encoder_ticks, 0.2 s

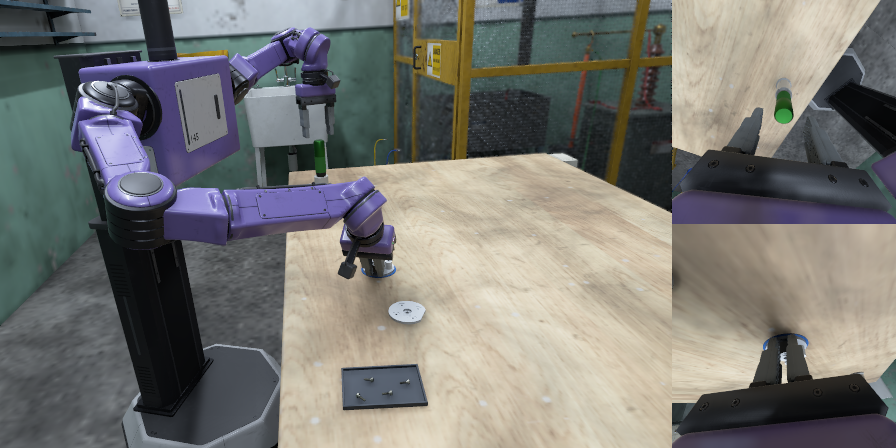R joints 60 48 106 88 -63 -74 -34, 541 -146 21, 3 52 -85, -100 6 0, 13. L joints 137 68 60 139 -35 -106 -134, 334 213 227, 0 0 -100, -80 -60 0, 58. Torso joints 696. Camera 683 -969 469, -24 89 -38, 97 24 -5
2730,2591,3257,3054,1329,1202,1656,13,3607,2827,2732,3625,1654,839,520,58,696

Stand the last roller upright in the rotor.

2729,2591,3257,3054,1329,1202,1656,28,3607,2827,2732,3625,1654,839,520,58,696
